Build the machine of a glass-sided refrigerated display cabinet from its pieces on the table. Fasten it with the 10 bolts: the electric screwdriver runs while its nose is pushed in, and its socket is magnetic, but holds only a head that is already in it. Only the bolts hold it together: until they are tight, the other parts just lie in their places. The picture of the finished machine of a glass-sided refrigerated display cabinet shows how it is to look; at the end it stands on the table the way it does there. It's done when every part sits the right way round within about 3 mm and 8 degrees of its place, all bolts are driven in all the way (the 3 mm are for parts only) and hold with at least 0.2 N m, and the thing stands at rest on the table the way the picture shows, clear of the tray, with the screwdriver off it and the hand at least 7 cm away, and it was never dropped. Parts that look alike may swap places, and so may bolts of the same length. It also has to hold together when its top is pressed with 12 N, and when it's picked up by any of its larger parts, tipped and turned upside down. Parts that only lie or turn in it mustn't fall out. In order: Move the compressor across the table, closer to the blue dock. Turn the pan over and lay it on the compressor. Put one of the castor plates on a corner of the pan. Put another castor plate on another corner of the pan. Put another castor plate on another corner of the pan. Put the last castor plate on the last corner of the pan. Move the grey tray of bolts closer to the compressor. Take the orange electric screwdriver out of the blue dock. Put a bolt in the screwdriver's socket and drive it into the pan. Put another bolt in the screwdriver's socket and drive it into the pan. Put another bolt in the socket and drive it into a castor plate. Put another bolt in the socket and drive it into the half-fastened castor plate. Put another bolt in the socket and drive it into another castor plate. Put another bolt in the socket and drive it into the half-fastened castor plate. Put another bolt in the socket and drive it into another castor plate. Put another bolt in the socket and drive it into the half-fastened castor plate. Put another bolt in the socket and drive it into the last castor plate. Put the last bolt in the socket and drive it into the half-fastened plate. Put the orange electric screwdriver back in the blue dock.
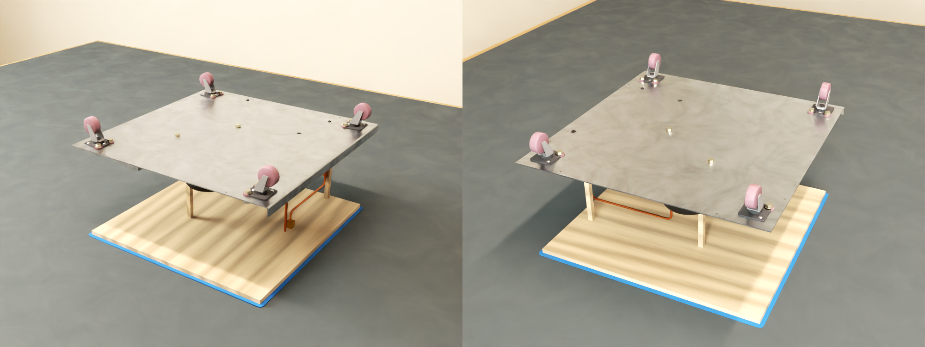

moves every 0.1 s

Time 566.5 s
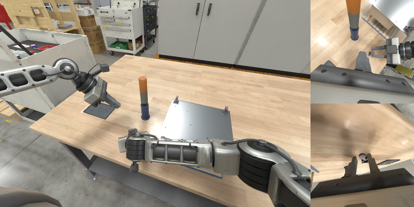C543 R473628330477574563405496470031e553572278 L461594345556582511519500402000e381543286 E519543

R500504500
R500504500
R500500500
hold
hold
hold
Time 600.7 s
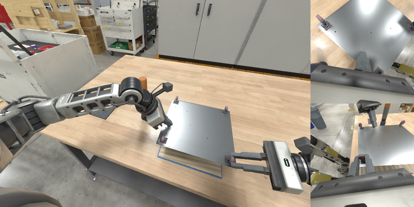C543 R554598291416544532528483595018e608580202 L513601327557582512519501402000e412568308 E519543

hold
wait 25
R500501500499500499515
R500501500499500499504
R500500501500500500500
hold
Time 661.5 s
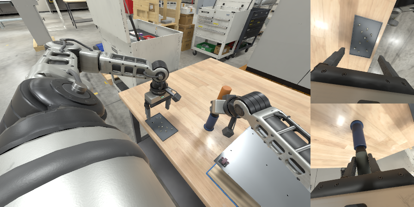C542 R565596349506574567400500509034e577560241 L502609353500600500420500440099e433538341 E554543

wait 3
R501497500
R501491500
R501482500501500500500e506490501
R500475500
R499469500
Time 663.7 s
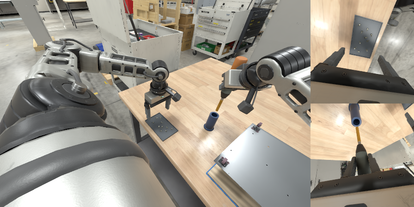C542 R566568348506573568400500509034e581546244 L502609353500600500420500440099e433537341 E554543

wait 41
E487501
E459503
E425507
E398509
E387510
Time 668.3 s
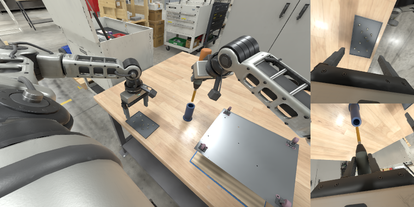C543 R544567360493573568400500491034e579545259 L481607352500600500433500426099e415536328 E539544

E395510
E420507
hold
hold
hold
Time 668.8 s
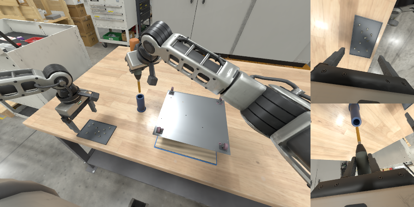C546 R480569362464573558415500447034e555547287 L426609327500600500473500404099e378538277 E516546

hold
hold
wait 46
L500500500500499500500
L500500500500497500500
L500501500500494500495
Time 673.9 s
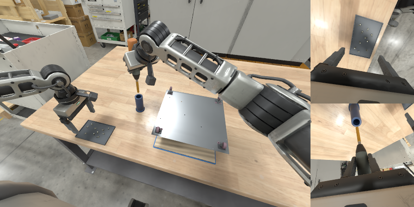C546 R474569361463573558416500446034e550547288 L421609326500600500477500403099e374538274 E516546

L500501501500491500500
L500501501500488500495
L500501501500485500500
L500501501500483500495
L500502501500482500500
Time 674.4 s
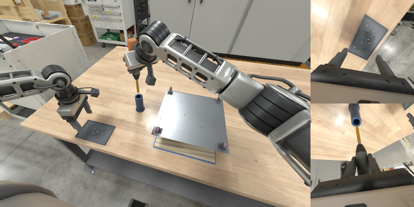C546 R474569361463573558416500446034e550547288 L421610327500600500504500400084e374539275 E516546

L500502501500482500495
L501502501500482500500
L501501501500482500495
L500501501500482500500
L500502501500482500495
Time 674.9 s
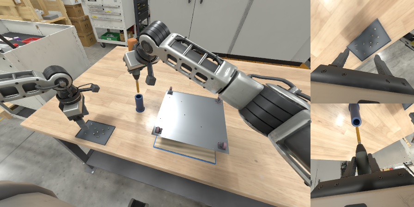C546 R474569361463573558416500446034e550547288 L421611328500600500538500408069e374540275 E516546

L500502501501482500500
L500501501501482500495
L499501501500482500500
L500502501500482500494
L500502501500482500500
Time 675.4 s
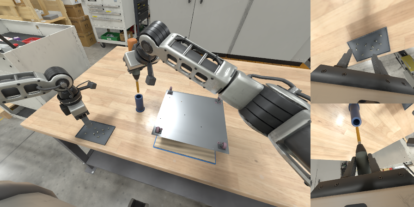C546 R474569361463573558416500446034e550547288 L421612328500600500567500426058e374540276 E516546

L500501501500482500495
L500501501500481500500
L500502501500481500495
L500502501500482500500
L500501502500482500495
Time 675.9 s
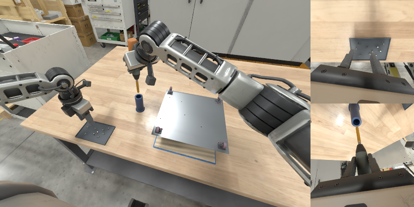C546 R474569361463573558416500446034e550547288 L421613329500600500589500454043e375541276 E516546

L501501502500482500500
L501502501500482500495
L500502501500482500500
L500502501500482500495
L500502501500482500500
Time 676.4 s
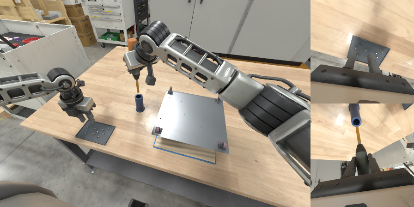C546 R474569361463573558416500446034e550547288 L421614330500600500599500488033e375542277 E516546

L500501501500482500494
L500501501500482500500
L500502501500482500495
L500502501500482500500
L500501502500482500495
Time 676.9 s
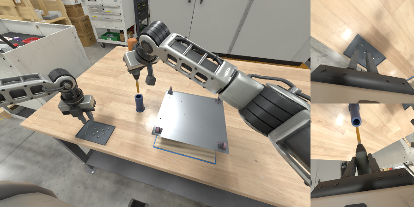C546 R474569361463573558416500446034e550547288 L421615331500600500597500523017e376543277 E516546

L500501502500482500500
L500502501500482500495
L500502501501482500500
L500502501501484501500
L500503500500487500500
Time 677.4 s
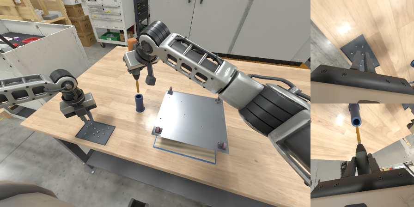C546 R474569361463573558416500446034e550547288 L421616331500600501585500553012e376544278 E516546

L500506500500490500500e501499502
L500510500500493500500
L500513501500496500497
L500514499500498500500
L500511499
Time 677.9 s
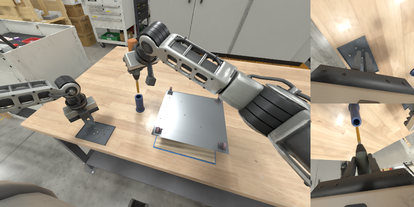C546 R479564366463573558416500446034e555542292 L426618336500600501579500561009e381540283 E516546

L500506500500500500500
hold
L500500500
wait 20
L500502500500501500500
L501504500
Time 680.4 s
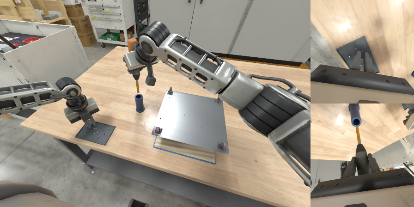C546 R479564366463573558416500446034e555542292 L426619336500600501580500560009e382541284 E516546

L501505500500501500500
L500504500
L500503499
L500503499
L500503500
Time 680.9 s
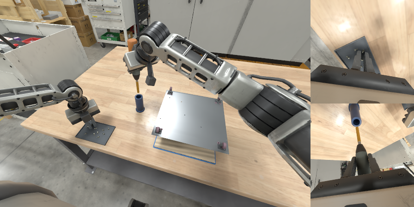C546 R479564366463573558416500446034e555542292 L426621336500600501580500560009e382542284 E516546

L500504500
L500504499
L500500500
hold
hold
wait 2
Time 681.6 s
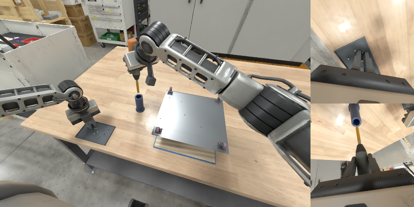C546 R479564366463573558416500446034e555542292 L426622336500600500580500560009e382543284 E516546

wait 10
L500500499500500500497
hold
L500500500500500500497
hold
hold
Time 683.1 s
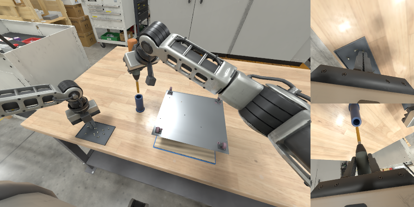C546 R479564366463573558416500446034e555542292 L426622336500600500580500560001e382543284 E516546

L500500500500500500505
hold
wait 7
L500499499
L500495499
L500491499
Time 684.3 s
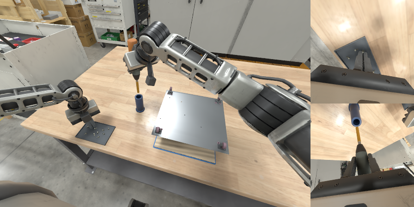C546 R479564366463573558416500446034e555542292 L426621336500600500580500560002e382542284 E516546

L501487500
L500487500
L500489500
L500492500
L500496500
